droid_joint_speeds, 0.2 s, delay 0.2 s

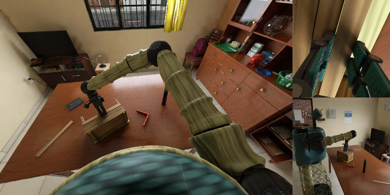R joints 101 -4 61 87 -66 -68 -38, 629 243 173, -16 -8 -98, 87 46 -18, 31. Torso joints 747. Base. Head -10 48. Camera 128 -14 834, 66 -12 -74, -18 -98 0

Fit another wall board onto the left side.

[0.00, 0.00, 0.00, 0.00, 0.00, 0.00, 0.00, 0.61, 0.000, 0.000, 0.000, 0.00, 0.00, 0.00]
